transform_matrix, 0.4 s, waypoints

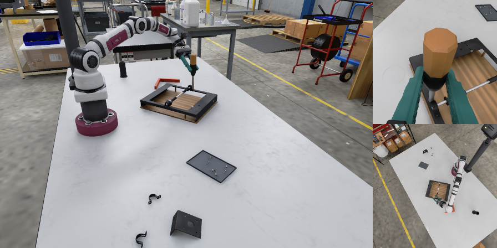R 494 151 160, 22 -80 -56, -97 -26 0, 30. Camera 53 -998 575, 29 81 -52, 94 -33 1
matrix: 0.142 -0.965 0.219 0.494 -0.539 -0.261 -0.801 0.151 0.830 -0.005 -0.557 0.160; gripper: 0.030

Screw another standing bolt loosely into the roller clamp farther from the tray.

matrix: 0.144 -0.966 0.216 0.494 -0.542 -0.260 -0.799 0.150 0.828 -0.002 -0.560 0.157; gripper: 0.000
